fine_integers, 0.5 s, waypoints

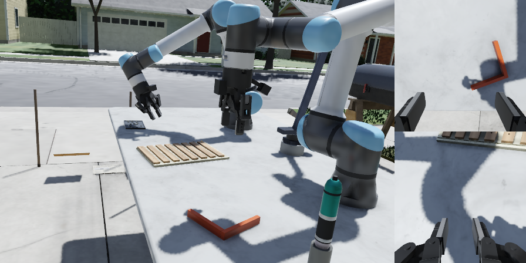R 540 -318 96, -44 38 -81, 85 47 -24, 32. L 480 399 231, 0 0 -100, -1 100 0, 85. Camera 846 1185 443, -31 -91 -26, -95 31 7
54033,-31775,9633,-13653,-21268,-1198,3198,47994,39870,23074,119,-31413,-2,8506

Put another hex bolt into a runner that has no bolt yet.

62848,-45515,6752,-20346,-21872,1810,3198,47982,39884,23082,123,-31412,-9,8540
